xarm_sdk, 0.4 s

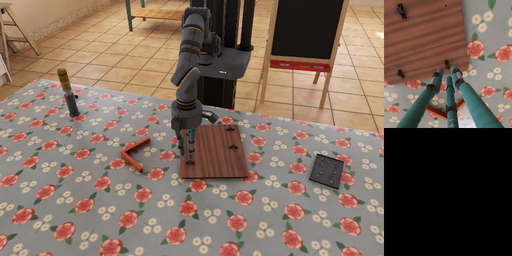R 658 99 67, 0 0 -100, 66 75 -1, 24. Base. Camera 1396 363 766, -76 -25 -60, -31 95 -1
arm.set_servo_cartesian([657.9, 98.5, 67.4, -179.6, 0.0, 138.5])
arm.set_gripper_position(162)
base.move(0.0, 0.0, 0.0)

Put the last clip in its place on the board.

arm.set_servo_cartesian([657.9, 98.4, 67.1, -179.5, -0.1, 138.6])
base.move(0.0, -12.2, 0.0)
